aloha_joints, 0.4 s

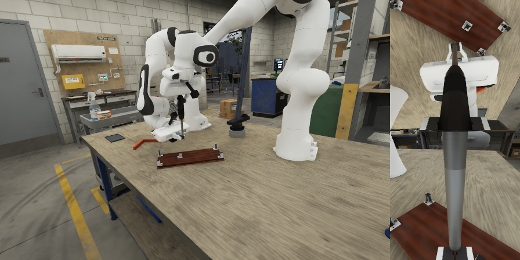R joints 2 25 21 142 100 63 13, 413 -35 863, -8 96 -27, 100 8 0, 2. L joints 37 -7 7 138 23 40 -66, 411 -15 1045, -1 -31 -95, 100 -6 1, 28. Camera 923 667 1168, -62 -72 -30, -74 67 -7
[0.647, -0.126, 0.126, 2.404, 0.401, 0.690, -1.145, 0.35, 0.039, 0.432, 0.359, 2.479, 1.750, 1.095, 0.229, 0.02]

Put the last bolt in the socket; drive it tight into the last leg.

[0.647, -0.129, 0.125, 2.402, 0.403, 0.695, -1.144, 0.00, 0.039, 0.432, 0.359, 2.479, 1.750, 1.095, 0.229, 0.17]
